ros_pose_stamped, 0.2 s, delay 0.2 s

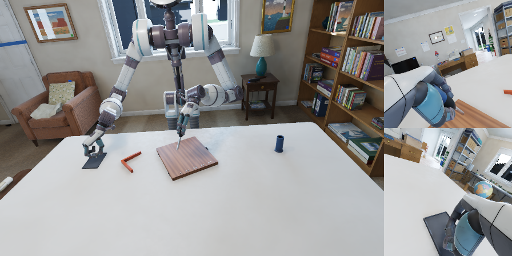R 535 -490 29, 17 -3 -99, 61 -78 13, 0, tips 24 49 133, 28 65 135, 9 55 85. L 540 57 179, 36 -29 -89, -92 2 -39, 21, tips 22 -36 153, 34 -78 154, 9 -78 154. Base. Camera 1546 199 760, -87 -7 -49, -4 100 -9
right_pose: {position: {x: 0.5355, y: -0.4898, z: 0.0292}, orientation: {x: 0.940, y: 0.330, z: 0.074, w: 0.044}}
right_gripper: {position: 0.0000}
right_thumb: {thumb_x: 0.0243, thumb_y: 0.0494, thumb_z: 0.1326}
right_index: {index_x: 0.0280, index_y: 0.0648, index_z: 0.1352}
right_middle: {middle_x: 0.0086, middle_y: 0.0549, middle_z: 0.0847}
left_pose: {position: {x: 0.5397, y: 0.0573, z: 0.1792}, orientation: {x: -0.657, y: 0.715, z: -0.237, w: 0.036}}
left_gripper: {position: 0.0215}
left_thumb: {thumb_x: 0.0218, thumb_y: -0.0362, thumb_z: 0.1529}
left_index: {index_x: 0.0344, index_y: -0.0784, index_z: 0.1541}
left_middle: {middle_x: 0.0094, middle_y: -0.0778, middle_z: 0.1542}
base: {forward: 0.0000, left: 0.0000, turn_left: 0.000}

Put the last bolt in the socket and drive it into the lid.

right_pose: {position: {x: 0.5487, y: -0.4215, z: 0.0422}, orientation: {x: 0.897, y: 0.420, z: 0.141, w: -0.003}}
right_thumb: {thumb_x: 0.0252, thumb_y: 0.0520, thumb_z: 0.1315}
right_index: {index_x: 0.0287, index_y: 0.0625, index_z: 0.1340}
right_middle: {middle_x: 0.0086, middle_y: 0.0549, middle_z: 0.0846}
left_pose: {position: {x: 0.5394, y: 0.0574, z: 0.1800}, orientation: {x: -0.657, y: 0.715, z: -0.237, w: 0.036}}
left_gripper: {position: 0.0068}
left_thumb: {thumb_x: 0.0248, thumb_y: -0.0682, thumb_z: 0.1418}
left_index: {index_x: 0.0317, index_y: -0.0636, index_z: 0.1491}
left_middle: {middle_x: 0.0087, middle_y: -0.0629, middle_z: 0.1473}
base: {forward: -0.0001, left: 0.0000, turn_left: 0.000}
